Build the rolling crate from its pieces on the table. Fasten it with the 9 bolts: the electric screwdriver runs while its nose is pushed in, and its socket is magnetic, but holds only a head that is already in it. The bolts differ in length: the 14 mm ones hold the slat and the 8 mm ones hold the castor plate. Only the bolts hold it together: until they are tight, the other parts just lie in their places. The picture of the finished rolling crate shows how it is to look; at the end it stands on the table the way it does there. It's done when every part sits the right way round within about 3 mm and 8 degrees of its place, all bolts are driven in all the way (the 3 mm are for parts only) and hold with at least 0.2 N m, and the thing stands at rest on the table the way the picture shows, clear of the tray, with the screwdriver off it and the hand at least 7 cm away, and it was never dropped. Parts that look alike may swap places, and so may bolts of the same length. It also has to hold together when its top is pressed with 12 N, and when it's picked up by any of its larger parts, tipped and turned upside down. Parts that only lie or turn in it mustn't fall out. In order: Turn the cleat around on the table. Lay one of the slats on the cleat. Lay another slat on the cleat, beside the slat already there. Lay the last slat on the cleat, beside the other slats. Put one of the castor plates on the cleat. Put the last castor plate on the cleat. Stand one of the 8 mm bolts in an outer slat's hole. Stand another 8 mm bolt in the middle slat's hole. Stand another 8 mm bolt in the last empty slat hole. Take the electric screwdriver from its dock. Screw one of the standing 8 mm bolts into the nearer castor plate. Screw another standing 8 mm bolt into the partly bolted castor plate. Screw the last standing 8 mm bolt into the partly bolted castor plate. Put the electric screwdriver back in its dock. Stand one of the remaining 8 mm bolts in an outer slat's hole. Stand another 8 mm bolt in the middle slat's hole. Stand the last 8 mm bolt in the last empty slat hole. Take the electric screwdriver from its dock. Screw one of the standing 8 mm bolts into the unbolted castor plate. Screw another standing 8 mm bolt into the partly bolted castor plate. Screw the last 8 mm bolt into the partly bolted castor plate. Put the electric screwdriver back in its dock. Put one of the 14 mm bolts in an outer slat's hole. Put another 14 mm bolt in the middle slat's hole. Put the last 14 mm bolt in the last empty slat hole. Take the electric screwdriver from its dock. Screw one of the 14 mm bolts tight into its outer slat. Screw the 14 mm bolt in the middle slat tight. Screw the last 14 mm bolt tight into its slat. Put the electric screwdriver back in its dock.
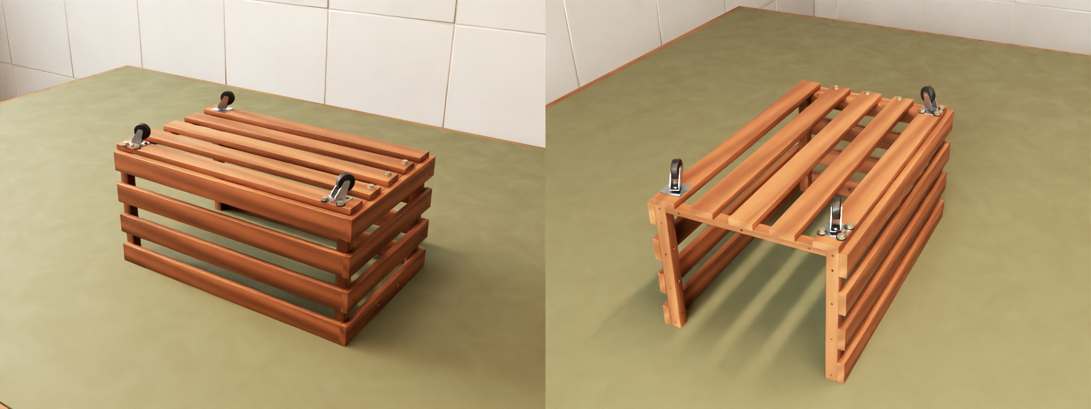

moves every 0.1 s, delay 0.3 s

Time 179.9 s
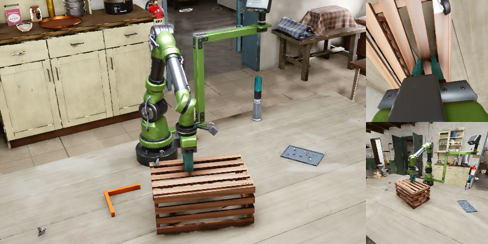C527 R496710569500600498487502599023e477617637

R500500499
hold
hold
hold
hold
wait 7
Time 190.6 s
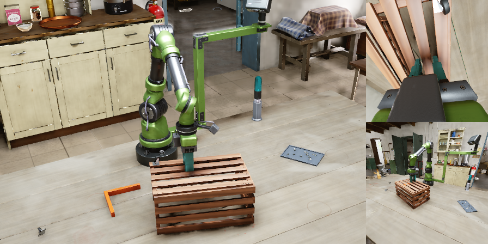C527 R496708569500600498487502599030e476617637

R478484487502481503503
R470487481503475503500
R464491476504470504497
R462495473503468505500
R463498472502467506492
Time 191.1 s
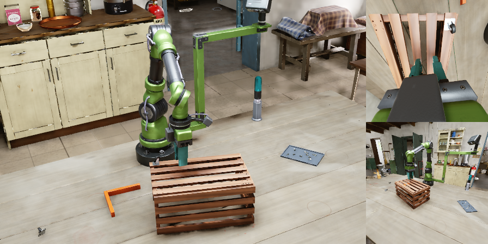C527 R486700563497600501461498592030e476617635

R463500474502466506500
R462502475501467506500
R460504474500468506500
R461509475499469506496
R464516478499472506500
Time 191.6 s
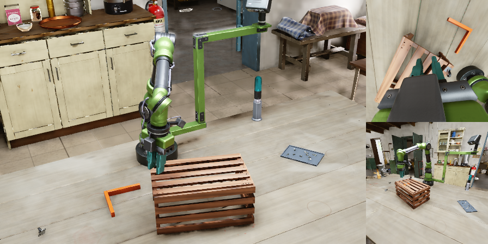C527 R466699549486599500416488553025e479621623

R469523480498474505500
R473529480498476504500
R475531480498478504500
R476531480497478504500
R476531481497478503503
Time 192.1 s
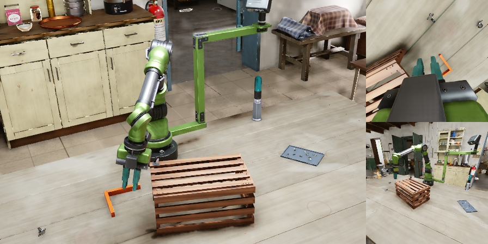C527 R447709536480597490402480505021e476625613

R476532482497478503500
R477531482497479503500
R480528483497482502500
R485522485497485502495
R491516490497490501500
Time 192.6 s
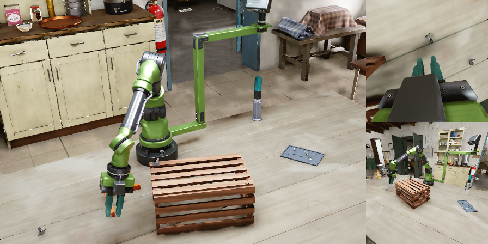C527 R434727526481596478409474467024e468631602

R496509494498494501500
R498504498499497501505
hold
hold
hold
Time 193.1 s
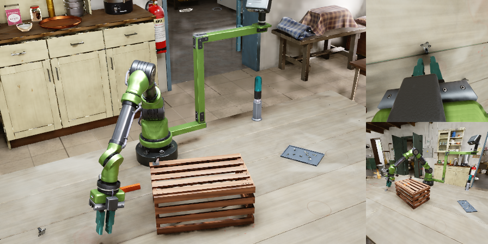C527 R429734521483594471417471453019e462635597

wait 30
R500501500
R499505498
R497510496500501500500
R496515495500502500500
R495518494
R496516494500501500500
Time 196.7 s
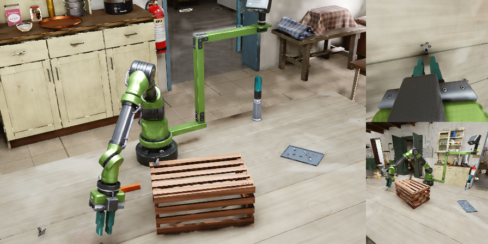C527 R429736520483594471417470453019e461636596

R498513495
R499509498
R500505499
hold
R500501499
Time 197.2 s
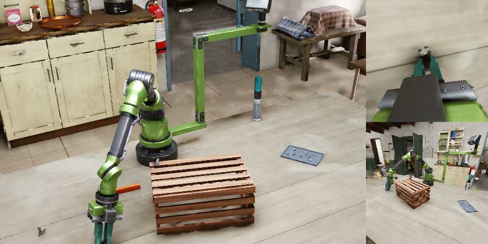C527 R427744518483594471416471455019e460642591

R500501499500500500481
hold
hold
R500501500
hold
hold
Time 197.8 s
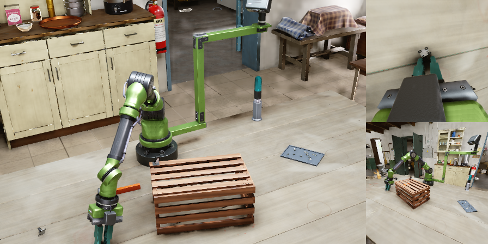C527 R427745517483594472416471455013e460642591

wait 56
R500499500
R500498500
R500495500
R500492500
R501489500
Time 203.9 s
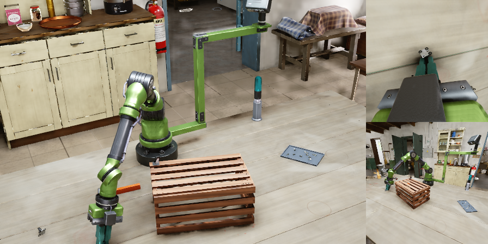C527 R427745518483594472416471455008e460642591

R503487500500498500500
R506483500500494499500
R510479503501490499500
R517471505501485499500e499483518
R523465506501480499500
